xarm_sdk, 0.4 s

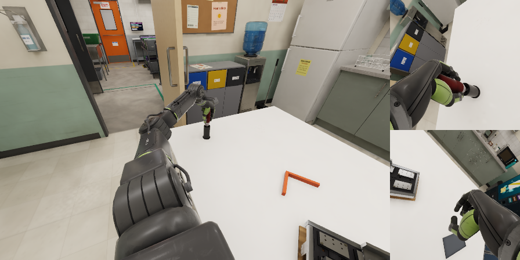R 484 -332 263, 1 -1 -100, 98 17 1, 3, tips 18 34 106, 18 60 108, 6 43 74, -10 40 66, -21 39 60. L 396 747 130, -3 1 -100, -87 -49 3, 26, tips 15 -22 124, 24 -62 126, 6 -63 126, -10 -43 56, -22 -42 51. Base. Head 68 35. Camera 54 84 580, 30 76 -58, 93 -37 0
right.set_servo_cartesian([483.6, -331.5, 262.8, 179.6, 0.4, 100.0])
right.set_gripper_position(29)
right.move_thumb(17.6, 33.5, 106.1)
right.move_index(18.5, 60.4, 108.1)
right.move_middle(5.8, 43.3, 73.8)
right.move_ring(-10.0, 40.2, 65.9)
right.move_little(-21.0, 38.9, 59.7)
left.set_servo_cartesian([396.4, 746.7, 129.6, 178.5, 1.2, -60.9])
left.set_gripper_position(229)
left.move_thumb(15.3, -21.8, 124.2)
left.move_index(24.4, -61.9, 125.6)
left.move_middle(5.9, -63.3, 125.7)
left.move_ring(-10.2, -42.7, 56.4)
left.move_little(-21.6, -41.6, 50.9)
base.move(0.0, 0.0, 0.0)
head.move(68.4, 35.2)

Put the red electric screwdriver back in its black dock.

right.set_servo_cartesian([483.6, -331.4, 262.8, 179.6, 0.3, 100.0])
right.set_gripper_position(31)
right.move_thumb(17.6, 33.3, 106.2)
right.move_index(18.4, 60.5, 108.1)
right.move_middle(5.7, 43.3, 73.4)
right.move_ring(-10.0, 40.1, 65.7)
right.move_little(-20.8, 38.9, 59.7)
left.set_servo_cartesian([396.5, 746.4, 121.8, 178.5, 1.2, -60.9])
left.set_gripper_position(95)
left.move_thumb(15.6, -38.8, 120.2)
left.move_index(22.1, -51.2, 122.2)
left.move_middle(5.8, -56.4, 123.4)
left.move_ring(-10.1, -42.7, 56.0)
left.move_little(-21.3, -41.6, 50.9)
base.move(0.0, -0.2, 0.0)
